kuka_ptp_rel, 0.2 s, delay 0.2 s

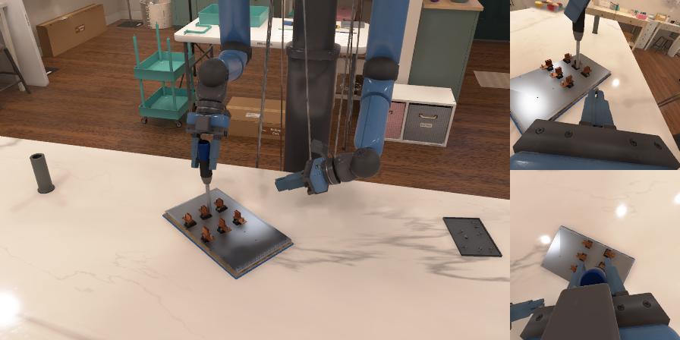R joints -6 -14 118 -2 -74 6, 460 -185 178, 51 2 -86, 0 -100 -2, 35. L joints -3 -4 76 68 -80 74, 382 -4 97, 1 -91 -41, -100 0 0, 3. Torso joints 785. Camera 1369 166 747, -83 -20 -52, -24 97 0

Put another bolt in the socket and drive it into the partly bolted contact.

R: GRIP(0.4)
L: GRIP(5.4)
